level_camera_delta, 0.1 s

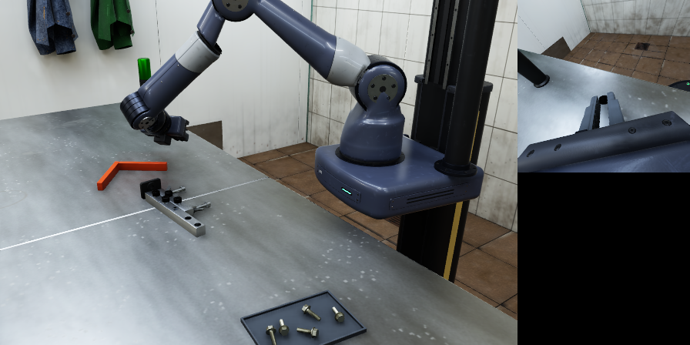R -215 417 1240, 27 55 79, 95 -4 -30, 16. Base. Camera 1218, 0 39 92, 100 0 0

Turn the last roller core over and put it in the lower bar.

R504474462482500495485
